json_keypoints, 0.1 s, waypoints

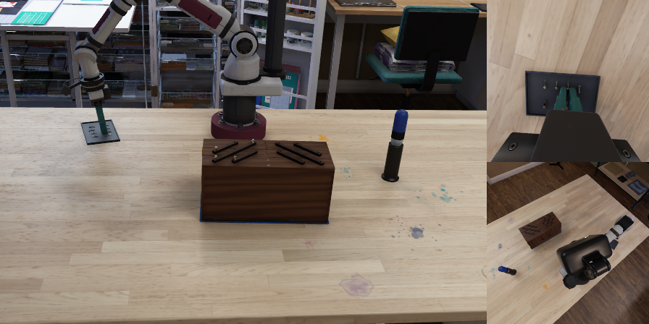R 12 -409 16, -4 13 -99, 97 25 0, 6. Camera 1669 -161 808, -87 9 -48, 8 100 4
{"arm": {"points": [16.5, -424.5, 134.9, -0.5, -411.9, 16.1, 24.6, -405.4, 16.0]}}

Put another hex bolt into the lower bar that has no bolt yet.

{"arm": {"points": [16.6, -424.7, 134.9, 2.4, -411.1, 16.1, 21.7, -406.0, 16.0]}}
